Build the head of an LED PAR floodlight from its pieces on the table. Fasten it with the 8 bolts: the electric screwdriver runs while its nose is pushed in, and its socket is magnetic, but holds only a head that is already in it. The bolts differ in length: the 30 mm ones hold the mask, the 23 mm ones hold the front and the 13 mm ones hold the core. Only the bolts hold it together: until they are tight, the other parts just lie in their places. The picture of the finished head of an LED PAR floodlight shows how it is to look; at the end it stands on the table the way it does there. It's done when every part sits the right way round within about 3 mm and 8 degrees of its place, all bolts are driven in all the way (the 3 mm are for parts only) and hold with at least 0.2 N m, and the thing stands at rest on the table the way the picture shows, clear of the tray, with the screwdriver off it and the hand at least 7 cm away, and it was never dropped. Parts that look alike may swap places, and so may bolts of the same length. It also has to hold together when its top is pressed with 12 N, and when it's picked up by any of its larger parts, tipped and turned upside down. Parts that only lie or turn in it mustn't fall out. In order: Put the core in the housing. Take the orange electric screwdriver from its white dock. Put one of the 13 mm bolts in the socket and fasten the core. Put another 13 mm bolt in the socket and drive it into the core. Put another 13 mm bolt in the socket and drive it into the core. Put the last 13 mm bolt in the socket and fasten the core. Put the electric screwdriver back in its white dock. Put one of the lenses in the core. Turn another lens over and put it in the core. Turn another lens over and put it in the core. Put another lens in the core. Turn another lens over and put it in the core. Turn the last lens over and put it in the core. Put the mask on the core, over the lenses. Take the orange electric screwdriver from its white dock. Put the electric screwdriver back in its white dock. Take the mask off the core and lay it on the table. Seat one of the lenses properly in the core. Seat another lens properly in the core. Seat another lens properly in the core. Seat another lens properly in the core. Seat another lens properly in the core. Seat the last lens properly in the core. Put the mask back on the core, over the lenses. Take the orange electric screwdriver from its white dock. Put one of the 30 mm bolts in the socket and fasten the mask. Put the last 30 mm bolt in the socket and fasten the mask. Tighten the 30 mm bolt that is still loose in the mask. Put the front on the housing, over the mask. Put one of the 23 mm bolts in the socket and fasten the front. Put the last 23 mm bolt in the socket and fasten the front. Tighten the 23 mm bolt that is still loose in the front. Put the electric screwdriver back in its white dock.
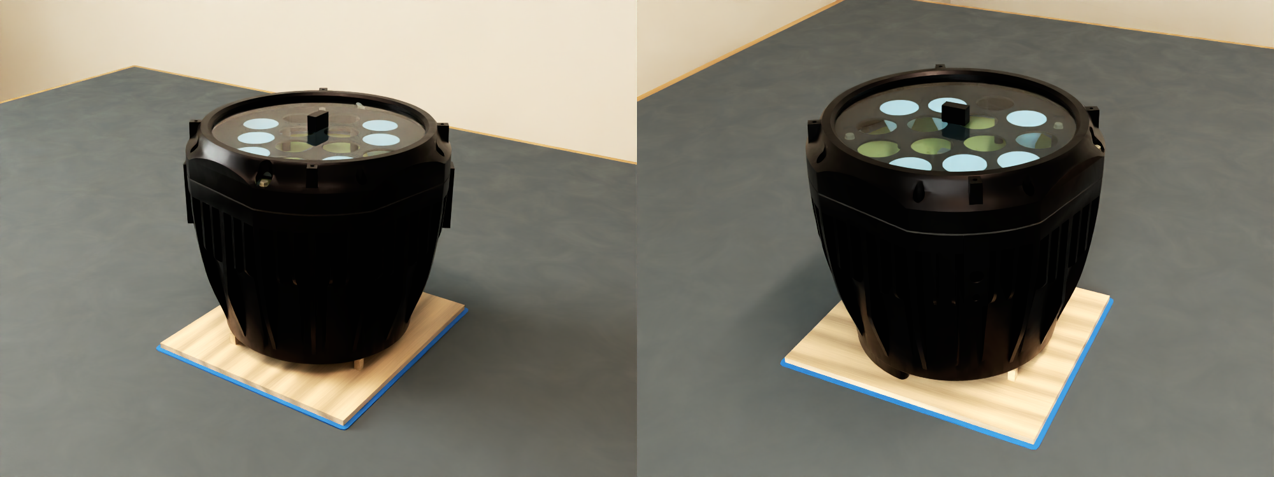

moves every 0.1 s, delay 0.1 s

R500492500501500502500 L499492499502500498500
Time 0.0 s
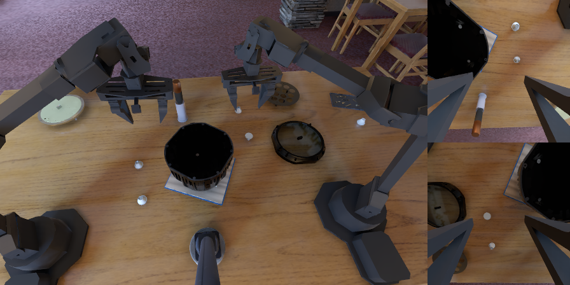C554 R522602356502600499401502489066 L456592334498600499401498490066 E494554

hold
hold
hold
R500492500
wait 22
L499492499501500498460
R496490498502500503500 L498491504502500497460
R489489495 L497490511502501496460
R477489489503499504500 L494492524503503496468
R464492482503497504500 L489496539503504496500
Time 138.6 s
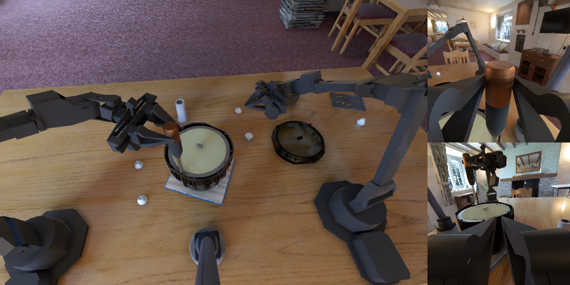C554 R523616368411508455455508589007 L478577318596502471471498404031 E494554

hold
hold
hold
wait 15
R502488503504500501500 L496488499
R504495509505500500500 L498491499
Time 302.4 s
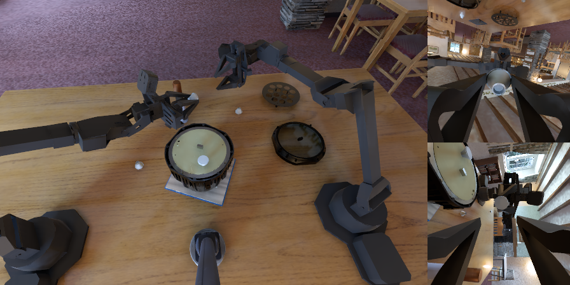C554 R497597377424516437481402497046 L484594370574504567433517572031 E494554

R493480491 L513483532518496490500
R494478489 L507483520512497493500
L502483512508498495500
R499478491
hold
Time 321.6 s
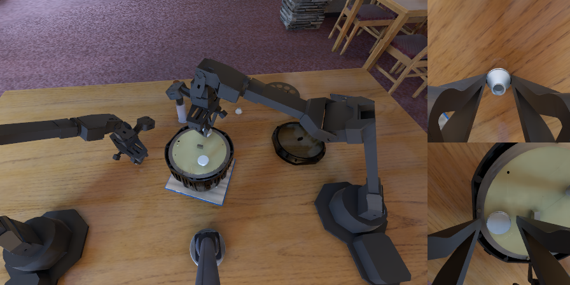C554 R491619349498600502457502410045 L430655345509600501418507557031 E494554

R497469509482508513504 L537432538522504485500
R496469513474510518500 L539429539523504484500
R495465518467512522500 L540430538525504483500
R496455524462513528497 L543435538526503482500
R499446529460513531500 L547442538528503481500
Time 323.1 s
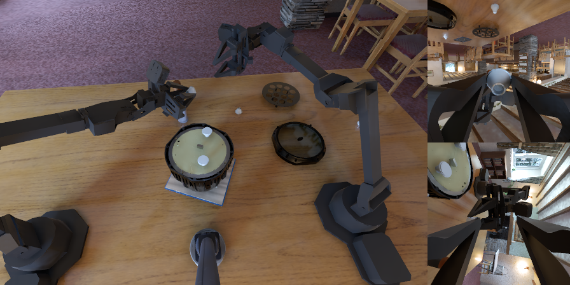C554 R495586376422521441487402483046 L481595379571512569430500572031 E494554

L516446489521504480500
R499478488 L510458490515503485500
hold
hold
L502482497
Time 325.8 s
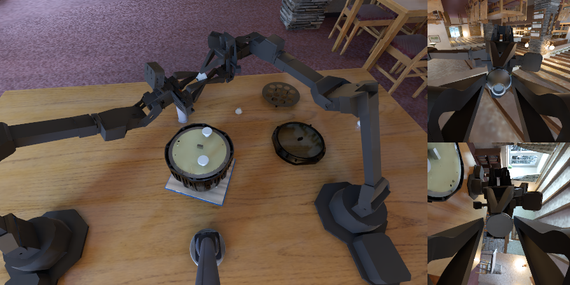C554 R487587369422519441488402484038 L487583376573483566433498574031 E494554

hold
R503478494504500504496
hold
R503479494504500504496
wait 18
L501484497503501497500
hold
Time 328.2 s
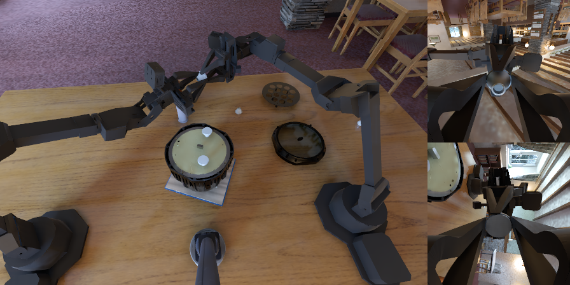C554 R487587369422519441488402484031 L487583376574483566433498574031 E494554

hold
hold
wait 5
L501485497503501497515
hold
hold
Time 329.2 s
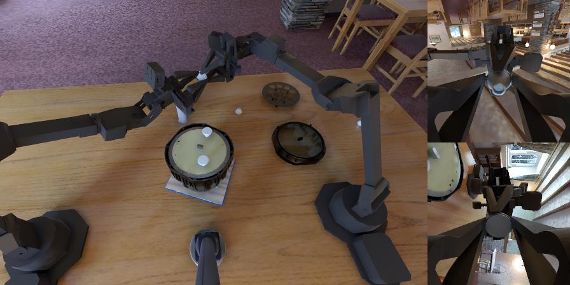C554 R487587369421519441488402484031 L487582376574482565434497575043 E494554

L501486498502500497500
hold
hold
hold
L497485496
L491485493
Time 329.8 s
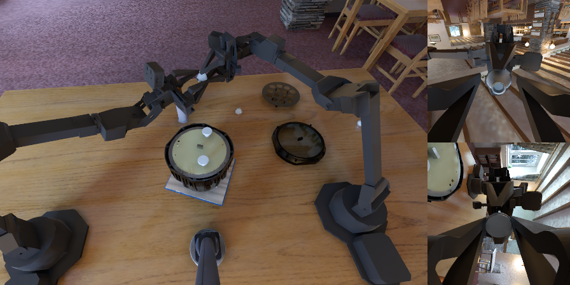C554 R487587369421519441488402484031 L487582376574482565433498574046 E494554

R505479495 L483486491502499498500
R507477496504499503500 L473486490502498498500
R509476489506497501500 L462487496501495499500
R509476479509493498500 L451491505499492500500
R509475463514489493500 L441494516497489502500
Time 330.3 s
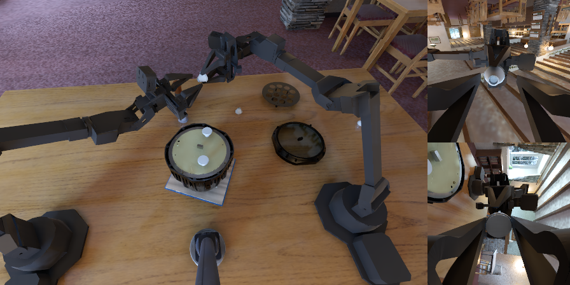C554 R488587368423522440486403482031 L479584374572485568431498573046 E494554

R508474445520485489500 L434497524495486503500
R509474431525482485500 L430499527494485504500
R513475424529481482500 L429502527493484504500
R516479427532483480500 L428504523493484504500
R518484435535486479500 L427506519493484504500
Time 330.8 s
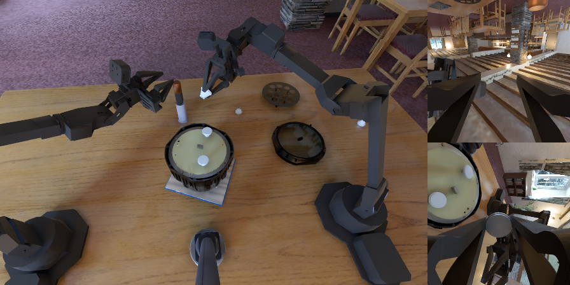C554 R491586346448556436469417453031 L454590384559498581419499559046 E494554

R517497446537488479500 L427506514493484504500
R515511456539489480500 L426506511492484504500
R514523466541489482500 L426507508492484503500
R514532473542487484500 L424508505491484503500
R513534481540486487500 L424510501491484503500
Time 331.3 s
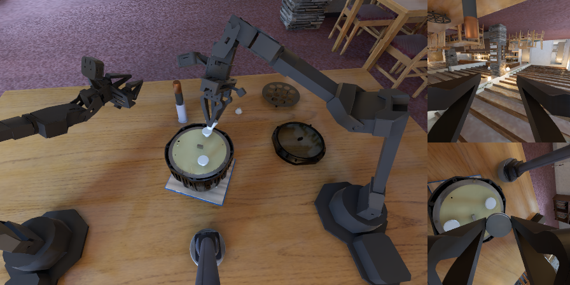C554 R495595330478590463460457419031 L429596389542512590409500542046 E494554

R512531487536486490500 L425511497491484502500
R509528493529487494500 L426512492491483502500
R507525497522490497500 L428513487490483502500
R504520499514493499500 L430513483490483501500
R502513499 L431513479490483501500
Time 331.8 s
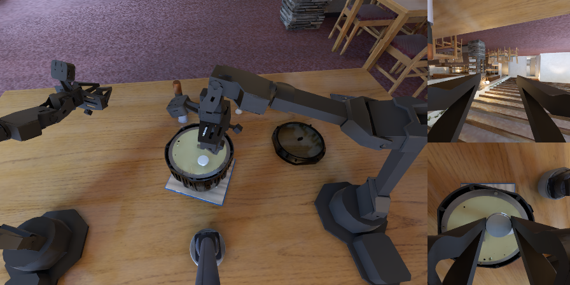C554 R498612325496600500473499404031 L400605388521529594402501521046 E494554

R500504498504498503500 L439511478491485501500
R500497498 L449508479493487500500
R500492498 L458506481494489500500
R500489497501500504500 L463506482495490500500
L458509476493488499500
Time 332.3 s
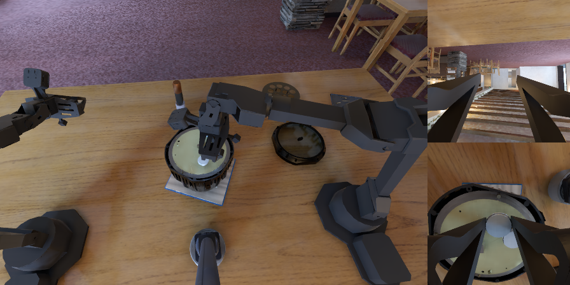C554 R498619326498600504475503403031 L378612379502543590400502501046 E494554

L452513469491486498500
R500486498 L448517461490483498500
L447519457489483497500
L447520456488481497500
L445520457487480496500
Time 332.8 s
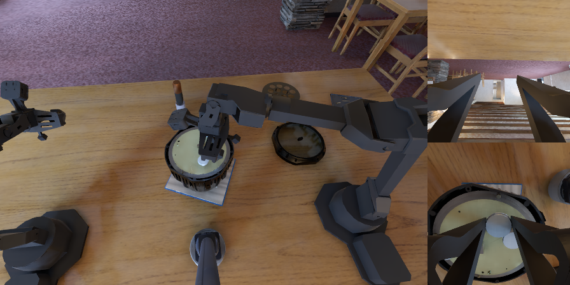C554 R498619325498600504474503403031 L358621365485557581402503480046 E494554

L443518461487479495500
L439515465486478494500
L436513467486477492500
L434511469486476491500
L435509467487475491500
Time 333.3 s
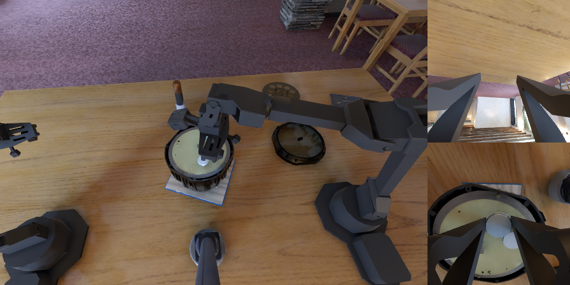C554 R498619325498600504474503403031 L336630350470574560413505451046 E494554

L437509464487474490500
L440508458488474488500
R500486498 L443507453488475487500
L447506448489474486500
L452506445490475486500
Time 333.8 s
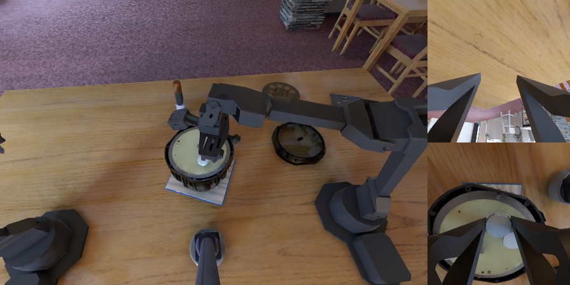C554 R498619325498600504474503403031 L313636333469589532436505424046 E494554

L458505442491475485500
L462505440492474485500
L467504436494474484500
L471504435495474483500
L477507437496475484500
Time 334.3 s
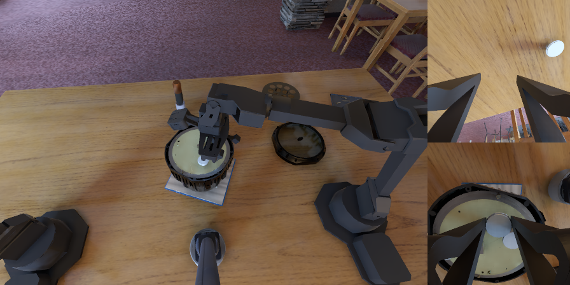C554 R498619325498600504474503403031 L300641308484598512467506406046 E494554

L482512444497478486500
L488519456498483489500
L493525468499488492500
L496525480
L497523489
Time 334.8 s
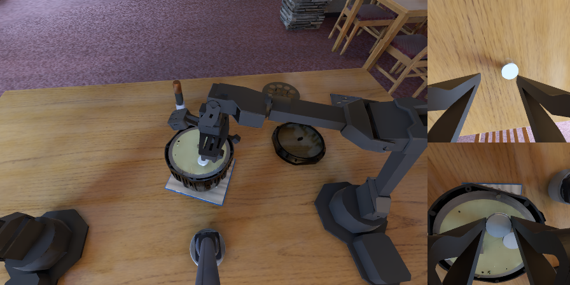C554 R498619325498600504474503403031 L297649291498600506489506401046 E494554

L499518494500499500500
L499512497
L499506498
hold
L499500498
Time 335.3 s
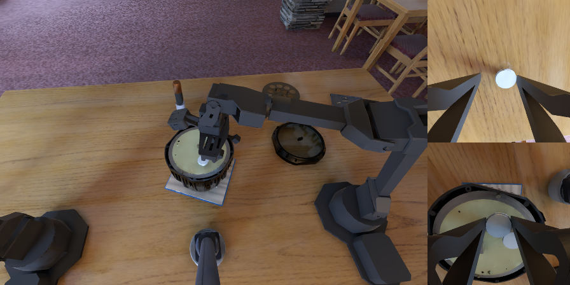C554 R498619325498600504474503403031 L297655290499600506490506401046 E494554

hold
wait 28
L497498498
R499489498 L493498497
R499492497 L489499495
R499495497 L486499493
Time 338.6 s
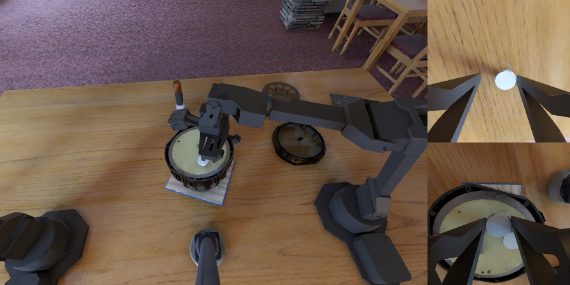C554 R498619325497600504474503403031 L297656289500600506490506401046 E494554

R499497496 L486501492
R499496496 L491507493
R499494497 L495512495
L498511498
hold
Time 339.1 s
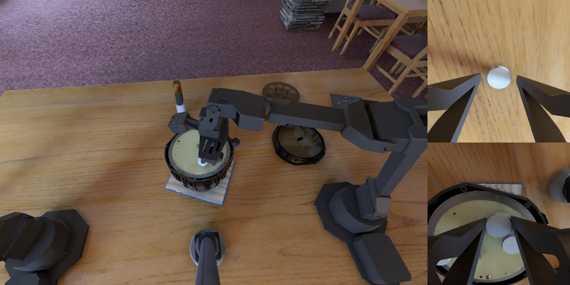C554 R497622325497600504475503403031 L294659287499600506490506401046 E494554

hold
hold
hold
L499499499500500500496
hold
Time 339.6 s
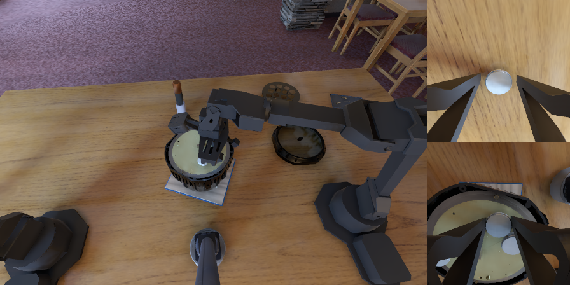C554 R497622325497600504475503403031 L295661287499600506490506401046 E494554

hold
L498497499500500501496
hold
L498497499500500501496
hold
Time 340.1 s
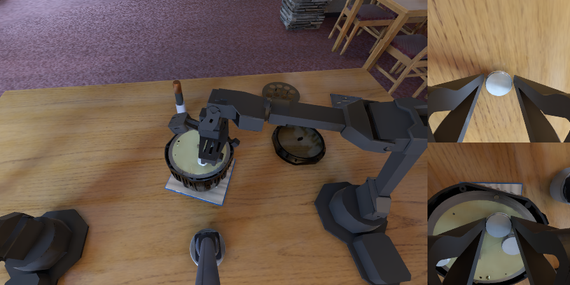C554 R497622325497600504475503403031 L295661287500600506490506401034 E494554

L498497499500500501496
hold
L498497499500500501496
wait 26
R500489499
R500490501
R500490502
R501490503
R501491503
hold
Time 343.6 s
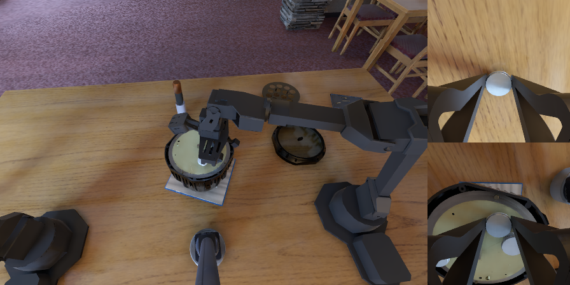C554 R497622325497600504475503403031 L295661287500600506490506401031 E494554

hold
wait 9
R501489503501500503514
hold
hold
hold
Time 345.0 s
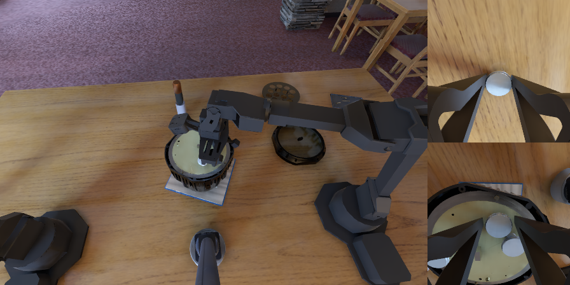C554 R497623325497600504475503403045 L295661287500600506490506401031 E494554

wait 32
R499486502 L495492500500500502500
R499482502501500504500 L492484500501500504500
R498478502 L492476505501502504500
R498473502501500505500 L491467513501504505500
R497472504501501504500 L495463525501508505500
